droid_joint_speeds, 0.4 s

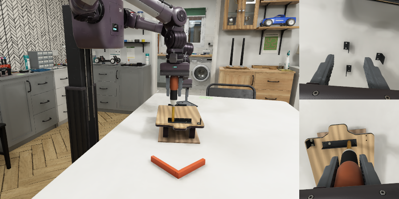R joints 107 47 -126 97 -65 8 37, 494 -274 208, 0 0 -100, -98 -19 0, 34. L joints 78 22 -107 82 -67 -8 -104, 476 87 93, 0 0 -100, -96 -26 0, 50. Torso joints 814. Base. Camera 633 -1108 395, -27 93 -25, 96 28 1

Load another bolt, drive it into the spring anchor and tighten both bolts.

[-0.08, 0.02, 0.08, -0.02, -0.03, -0.05, -0.03, 1.00, -0.01, 0.00, -0.01, -0.01, 0.01, -0.01, 0.00, 0.55, 0.006, 0.000, 0.000, 0.000]
